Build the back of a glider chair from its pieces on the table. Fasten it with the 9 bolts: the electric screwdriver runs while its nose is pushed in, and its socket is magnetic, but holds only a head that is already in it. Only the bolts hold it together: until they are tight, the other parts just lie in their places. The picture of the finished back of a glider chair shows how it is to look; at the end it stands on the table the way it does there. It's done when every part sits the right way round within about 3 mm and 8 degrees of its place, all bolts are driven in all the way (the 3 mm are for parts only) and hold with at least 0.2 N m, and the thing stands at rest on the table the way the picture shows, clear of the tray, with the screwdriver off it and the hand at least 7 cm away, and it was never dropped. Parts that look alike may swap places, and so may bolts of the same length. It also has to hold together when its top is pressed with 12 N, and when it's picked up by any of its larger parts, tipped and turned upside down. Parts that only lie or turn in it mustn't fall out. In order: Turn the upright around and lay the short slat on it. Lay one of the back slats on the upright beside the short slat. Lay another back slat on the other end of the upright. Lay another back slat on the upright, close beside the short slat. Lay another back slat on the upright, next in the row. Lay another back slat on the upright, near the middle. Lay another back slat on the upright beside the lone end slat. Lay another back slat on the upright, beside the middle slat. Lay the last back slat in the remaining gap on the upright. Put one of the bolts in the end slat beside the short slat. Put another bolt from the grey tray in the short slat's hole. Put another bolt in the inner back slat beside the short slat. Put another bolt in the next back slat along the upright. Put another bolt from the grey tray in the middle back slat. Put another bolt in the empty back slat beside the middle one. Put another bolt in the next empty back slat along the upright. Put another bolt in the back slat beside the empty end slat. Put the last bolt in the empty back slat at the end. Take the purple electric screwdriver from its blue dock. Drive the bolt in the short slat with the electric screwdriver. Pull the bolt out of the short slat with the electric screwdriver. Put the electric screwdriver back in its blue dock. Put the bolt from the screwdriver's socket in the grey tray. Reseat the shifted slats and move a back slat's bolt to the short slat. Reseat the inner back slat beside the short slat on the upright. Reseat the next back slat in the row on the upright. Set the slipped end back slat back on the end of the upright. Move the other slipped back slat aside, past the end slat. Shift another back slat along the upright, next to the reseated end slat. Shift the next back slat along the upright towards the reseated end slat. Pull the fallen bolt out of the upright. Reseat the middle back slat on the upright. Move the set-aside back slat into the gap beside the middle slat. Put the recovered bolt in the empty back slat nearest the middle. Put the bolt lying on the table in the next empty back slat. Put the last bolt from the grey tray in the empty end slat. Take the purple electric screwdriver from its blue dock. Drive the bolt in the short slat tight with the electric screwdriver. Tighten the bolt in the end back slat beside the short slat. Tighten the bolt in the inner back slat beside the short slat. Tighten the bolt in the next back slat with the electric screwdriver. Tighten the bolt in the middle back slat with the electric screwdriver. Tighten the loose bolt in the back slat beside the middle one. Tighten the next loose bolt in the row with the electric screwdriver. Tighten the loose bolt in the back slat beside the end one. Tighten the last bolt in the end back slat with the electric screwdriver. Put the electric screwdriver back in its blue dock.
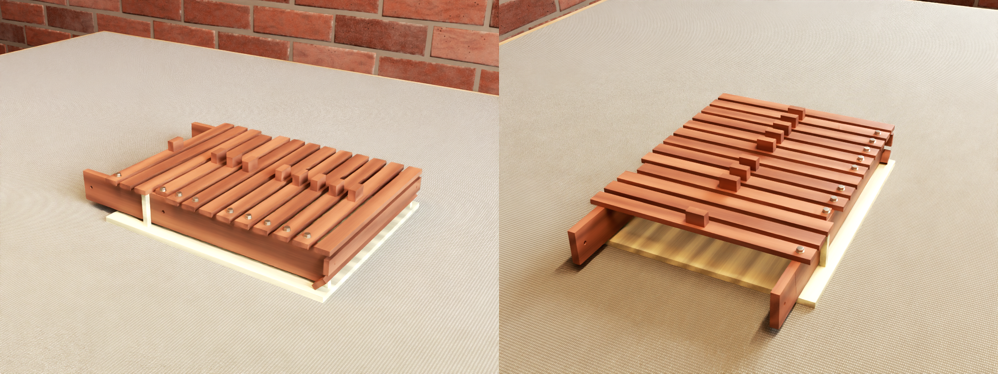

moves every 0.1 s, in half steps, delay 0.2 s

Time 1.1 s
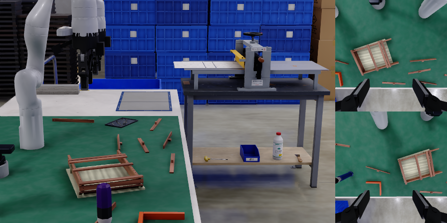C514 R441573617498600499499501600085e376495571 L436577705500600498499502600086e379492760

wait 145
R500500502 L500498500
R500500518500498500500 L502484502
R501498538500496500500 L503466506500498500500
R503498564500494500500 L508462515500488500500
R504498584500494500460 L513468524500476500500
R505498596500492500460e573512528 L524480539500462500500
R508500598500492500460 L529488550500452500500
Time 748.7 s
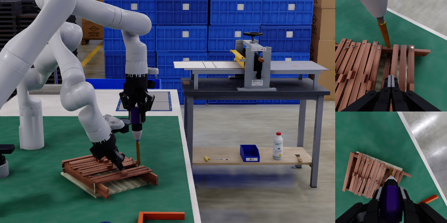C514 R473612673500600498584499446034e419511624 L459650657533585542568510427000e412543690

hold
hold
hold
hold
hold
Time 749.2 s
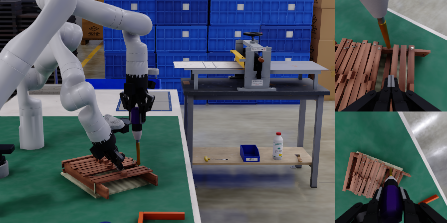C514 R473612673499600498584500446034e420511624 L459650657533585542568510427000e412543690

hold
hold
hold
hold
hold
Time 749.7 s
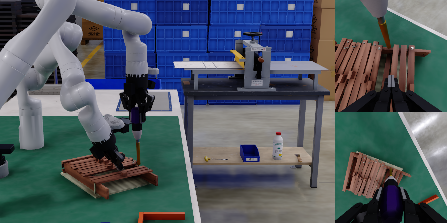C514 R473612673500600498584499446034e419511624 L459650657533585542568510427000e412543690

hold
hold
hold
hold
hold
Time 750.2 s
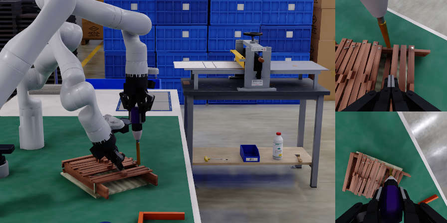C514 R473612673500600498584499446034e419511624 L459650657533585542568510427000e412543690

hold
hold
L498490498
L491474493
L481458495500504500500
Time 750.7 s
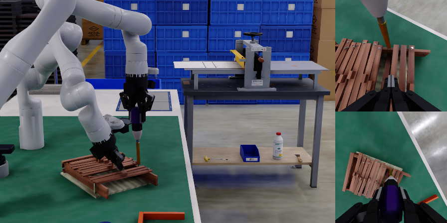C514 R473612673500600498584499446034e419511624 L459650657532584542568510427000e412543690

L471450506500510500500
L463456525500516500500
L457472542500520500500
L456490559500524500500
L455496569500526500500
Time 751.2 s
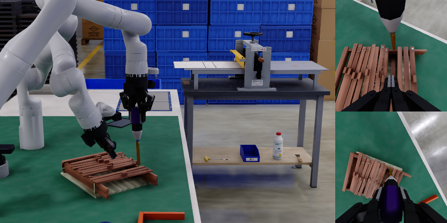C514 R473612673500600499584499446034e419511624 L452639660536585539561510422000e407533694

L455496569500526500500e465436553
L457498567500524500500
L456500565500524502500
L454500563500526502500
L454502563500526500500
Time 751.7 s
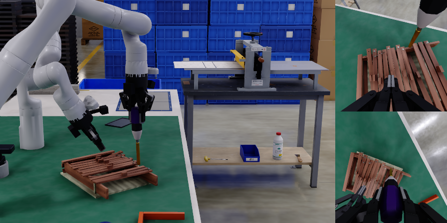C514 R473612673500600499584499446034e419511623 L440638677545584530541510410000e399516708

L450504561500526500500
L454510561500524502500
L461518554500522502500
L474522542500516500500
L487524522500512500500
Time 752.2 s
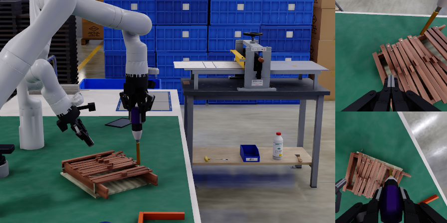C514 R473612673500600499584499446034e419511624 L428640694550584519519510402000e391505720

L495520507
L496514503
L500506500
hold
hold
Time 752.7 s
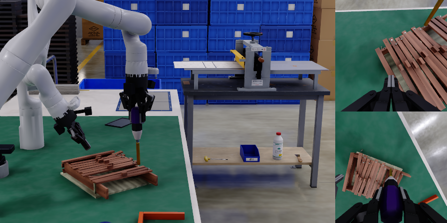C514 R473612673500600499584499446034e419511624 L425645698552584515512510401000e390505719

hold
hold
hold
hold
hold
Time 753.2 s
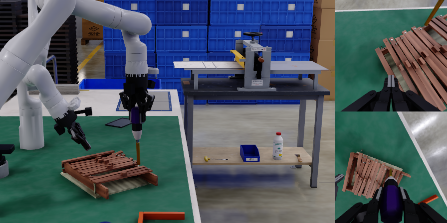C514 R473612673500600499584499446034e419511624 L425645699551584515512510401000e390505719

hold
hold
hold
hold
hold
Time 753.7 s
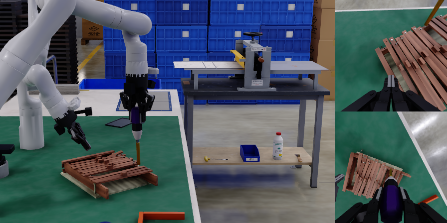C514 R473612673500600499584499446033e419511624 L425645698551584515512510401000e390505719

hold
hold
hold
hold
hold
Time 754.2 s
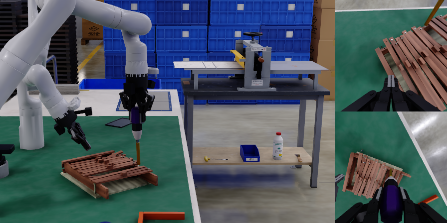C514 R473612673500600499584499446034e419511624 L425645698551584515512510401000e390505719

hold
hold
hold
hold
hold
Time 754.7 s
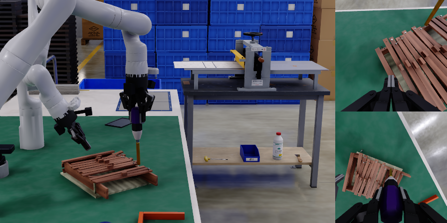C514 R473612673500600499584499446034e419511624 L425645698551584515512510401000e390505719

hold
hold
hold
hold
hold
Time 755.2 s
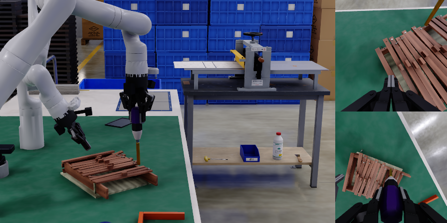C514 R473612673500600499584499446034e419511624 L425645698551584515512510401000e390505719

hold
hold
hold
hold
hold
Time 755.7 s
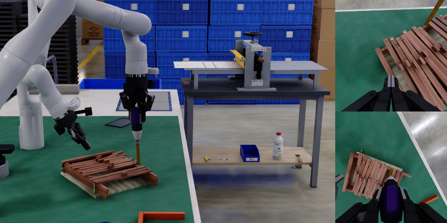C514 R473612673500600499584499446034e419511624 L425645698551584515512510401000e390505719

hold
hold
hold
hold
hold
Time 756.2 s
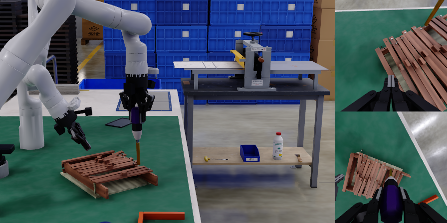C514 R473612673500600499584499446034e419511624 L425645698551584515512510401000e390505719

hold
hold
hold
hold
hold
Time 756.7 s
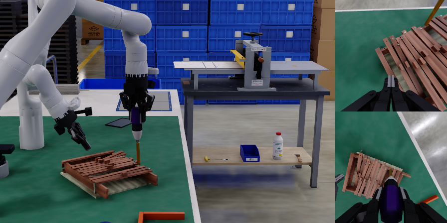C514 R473612673500600499584499446034e419511624 L425645698551584515512510401000e390505719

hold
hold
hold
hold
hold
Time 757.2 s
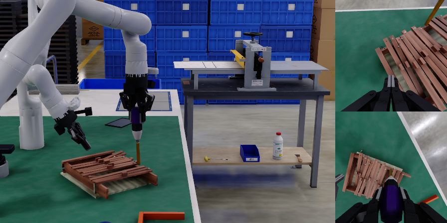C514 R473612673500600499584499446034e419511623 L425645698551584515512510401000e390505719

hold
hold
hold
hold
L498504500
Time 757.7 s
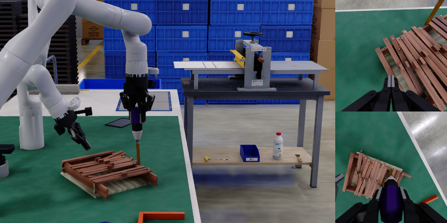C514 R473612673500600499584499446034e419511623 L425645698551584515512510401000e390505719

L498510500
L498518500
L498518500500502500500
L498518500
L500516502
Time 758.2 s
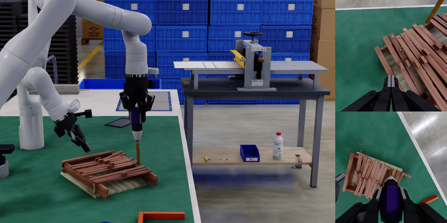C514 R473612673500600499584499446034e419511623 L425648698551585515512510401000e391507717

L500512502
L500510500
L500512500
L500514502502500500500
L500516502
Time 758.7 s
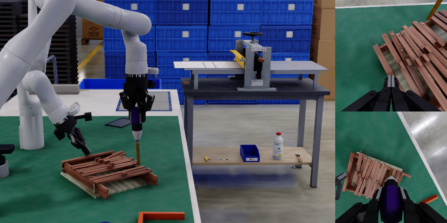C514 R473612673500600499584499446034e419511623 L425650699552584514511510401000e391508714

hold
hold
hold
hold
hold
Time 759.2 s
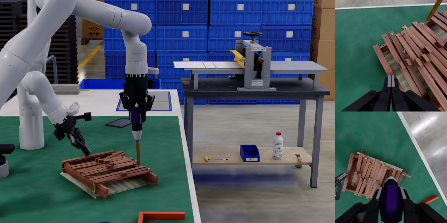C514 R473612673500600499584499446034e419511623 L425650699553584515511510401000e391509713

hold
hold
hold
hold
hold
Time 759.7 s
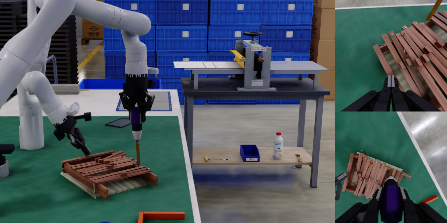C514 R473612673501600499584499446034e419511623 L425650699553584515511510401000e391509713

hold
hold
hold
hold
hold
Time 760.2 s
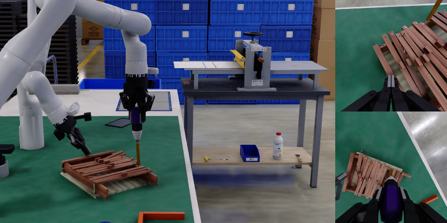C514 R473612673500600499584499446034e419511624 L425650699553584515511510401000e391509713

hold
hold
hold
R500502498498500502514
R500504500498500502508
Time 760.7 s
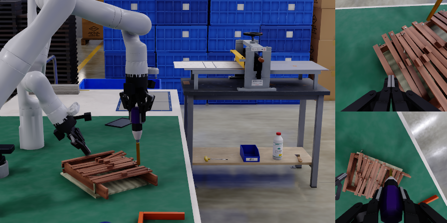C514 R473612673500600499584499446034e419511623 L425650699553584515511510401000e391509713

hold
hold
R500498500
R500500498500494500500
R500502498500486500500
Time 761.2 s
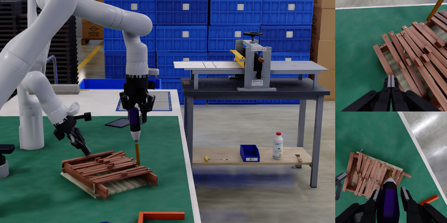C514 R473612673499600499584500446042e420511624 L425650699553584515511510401000e391509713

R500502498502478498500
R497504496502472498500
R495502497504468497500
R495504497504466497500
R498502498504466497500
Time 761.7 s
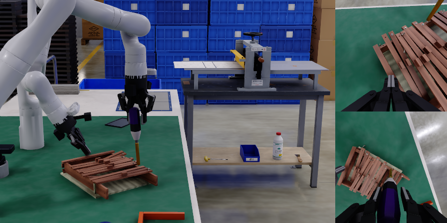C514 R473613673501600500592499462042e419511622 L425650699553584515511510401000e391509713

R498502498502464498500
R500500498502464498500
R500502500504464497500
R500500500504466499500
R502500500504468499500
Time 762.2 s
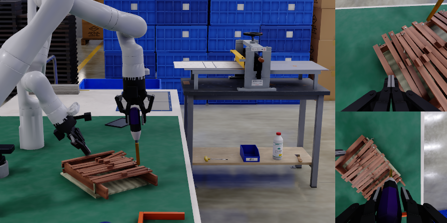C514 R472614672503600503600498494042e419509617 L425650699553584515511510401000e391509713

R500502500502472500500
R500502500502478498500
R500500500502486498500
hold
hold
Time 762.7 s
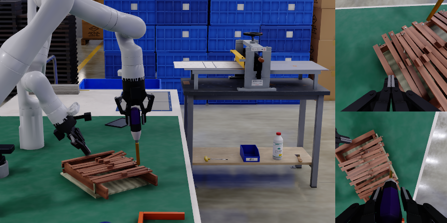C514 R473614672503600506598496520042e420509613 L425650699553584515511510401000e391509713

R498500502500500502500
R500500502500500502460
R500502500500500500460
R500502500500500500460
hold
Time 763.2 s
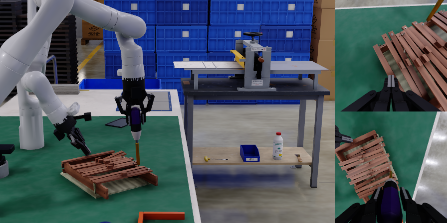C514 R473613672503600506598496521036e420509613 L425650699553584515511510401000e391509713

hold
hold
hold
hold
hold
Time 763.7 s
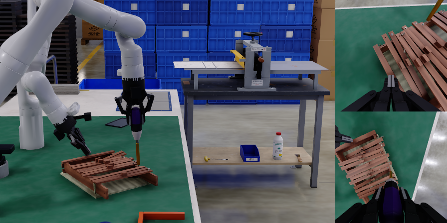C514 R473613672503600507598496521036e419509613 L425650699553584515511510401000e391509713

R500502500
hold
hold
hold
hold
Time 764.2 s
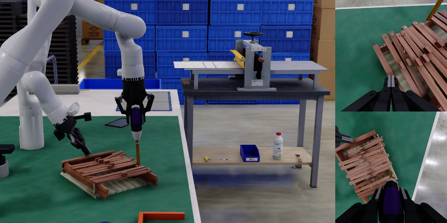C514 R473613672503600506598496521036e420509613 L425650699553584515511510401000e391509713

hold
hold
R500500500
R500502500
R500500500
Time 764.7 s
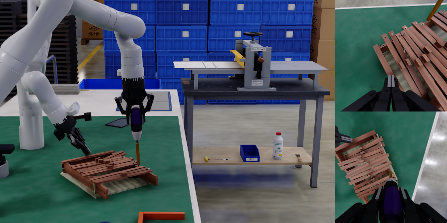C514 R473613672503600507598495521036e419509612 L425650699553584515511510401000e391509713

hold
hold
hold
hold
hold
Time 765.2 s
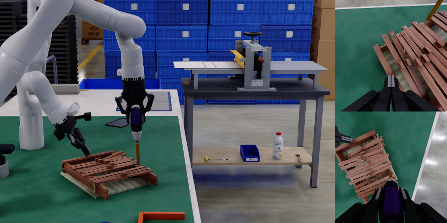C514 R473613672503600506598495521036e419509613 L425650699553584515511510401000e391509713

hold
hold
hold
hold
hold
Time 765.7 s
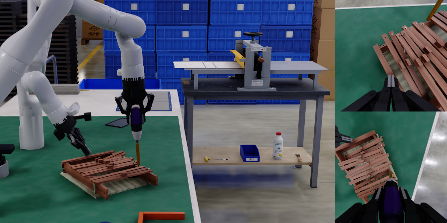C514 R473613672503600506598495521036e419509613 L425650699553584515511510401000e391509713

hold
hold
R500504500
R500502500
hold
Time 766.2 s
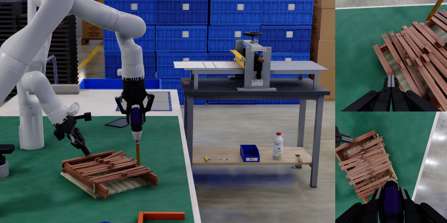C514 R473613672503600506598496521035e419509613 L425650699553584515511510401000e391509713

hold
hold
hold
hold
R500502498500500500500
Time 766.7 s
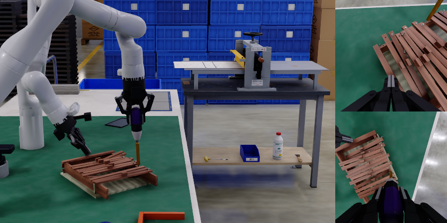C514 R473613672503600506598496521035e420509613 L425650699553584514511510401000e391509713

hold
hold
R500502500
hold
hold
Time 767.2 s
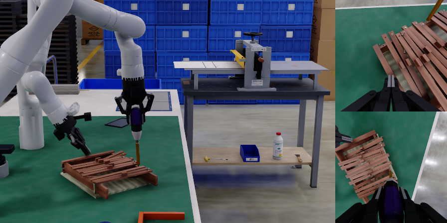C514 R473613672502600506598496521035e419509613 L425650699553584515511510401000e391509713

hold
hold
hold
hold
hold
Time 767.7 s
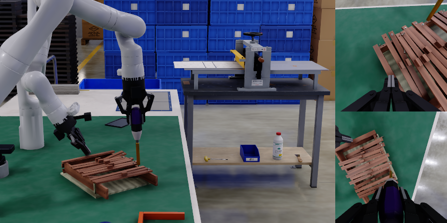C514 R473613672503600506598496521035e419509613 L425650699553584515511510401000e391509713

hold
hold
hold
hold
hold
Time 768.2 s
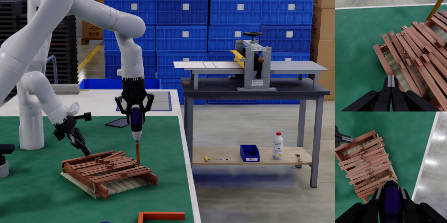C514 R473613672503600506598495521035e419509613 L425650699553584515511510401000e391509713

hold
hold
hold
hold
hold
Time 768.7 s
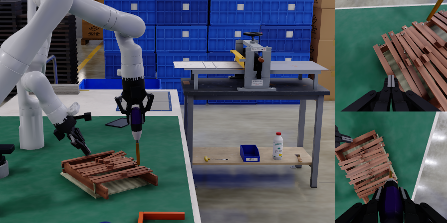C514 R473613672503600506598495521035e419509613 L425650699553584515511510401000e391509713

hold
hold
hold
hold
hold
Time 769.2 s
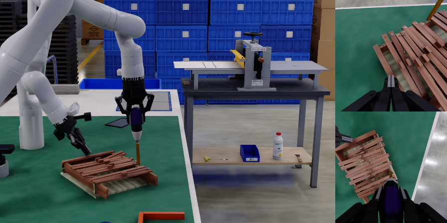C514 R473613672503600506598495521035e419509613 L425650699553584515511510401000e391509713

hold
hold
hold
hold
hold
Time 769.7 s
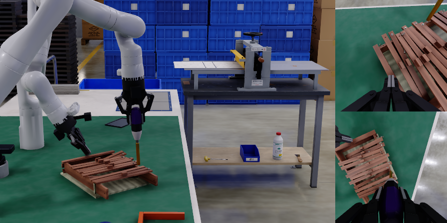C514 R473613672503600506598495521034e419509613 L425650699553584515511510401000e391509713

hold
hold
hold
hold
hold
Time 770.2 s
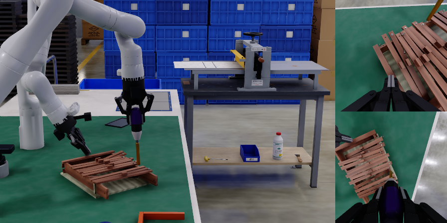C514 R473613672503600506598495521034e419509613 L425650699553584514511510401000e391509713

hold
hold
hold
hold
hold
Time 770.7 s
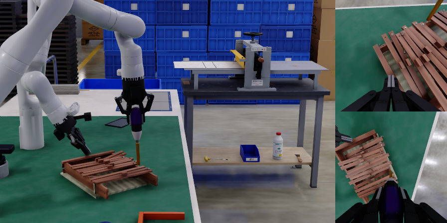C514 R473613672504600506598495521034e419509613 L425650699553584515511510401000e391509713

hold
hold
hold
hold
hold
